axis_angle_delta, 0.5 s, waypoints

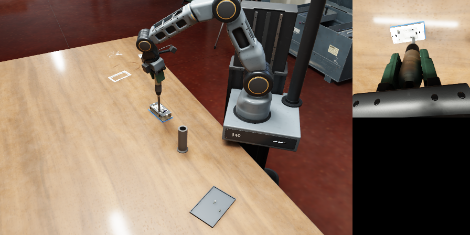R 54 -416 220, -21 16 -96, 61 79 0, 30. Base. Camera 1202 -32 934, -76 -20 -61, -25 97 0

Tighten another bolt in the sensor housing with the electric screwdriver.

position: 0.0 0.0 -0.5; rotation: -0.07 0.56 -0.83 0.2; gripper: 0.0
base: 0.0 0.0 0.0
